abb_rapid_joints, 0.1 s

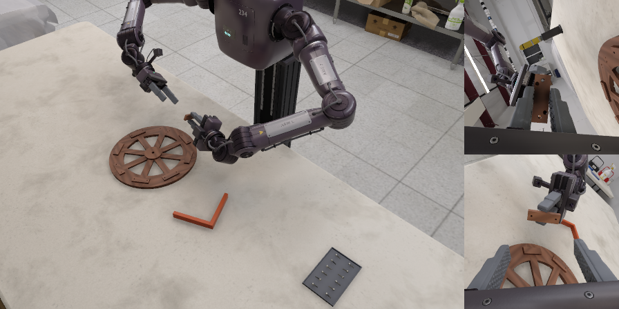R joints 64 67 -80 117 -29 30 11, 423 -46 932, 0 93 -37, 71 26 65, 76. L joints 49 61 -73 100 -30 58 -80, 414 70 904, -20 -98 -5, 49 -6 -87, 18. Torso joints 654. Base. Camera 1026 895 1739, -49 -51 -70, -71 70 -1
T_ROB_R: MoveAbsJ [64.1,67.4,-79.9,117.1,-28.9,30.2,11.1], vmax, fine, tool0;
T_ROB_R: g_MoveTo 76.1;
T_ROB_L: MoveAbsJ [48.7,60.6,-72.8,99.8,-30.0,57.7,-80.2], vmax, fine, tool0;
T_ROB_L: g_MoveTo 18.0;
Set_torso [653.8];
Set_base [0.0,0.0,0.0];

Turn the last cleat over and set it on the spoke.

T_ROB_R: MoveAbsJ [64.1,67.5,-79.9,117.2,-28.8,30.2,11.1], vmax, fine, tool0;
T_ROB_L: MoveAbsJ [50.9,52.3,-76.5,94.2,-26.6,61.1,-93.0], vmax, fine, tool0;
T_ROB_L: g_MoveTo 0.4;
